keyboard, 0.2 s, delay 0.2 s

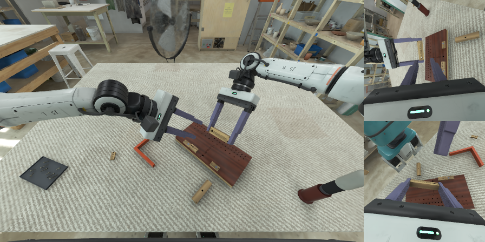R 141 388 282, -36 75 -55, -54 32 78, 91. L 43 339 271, 74 64 19, -41 66 -62, 41. Base. Head 0 48. Camera 542, 0 74 67, 100 0 0

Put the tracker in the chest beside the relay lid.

R> a17 r5 k2 j1 x10
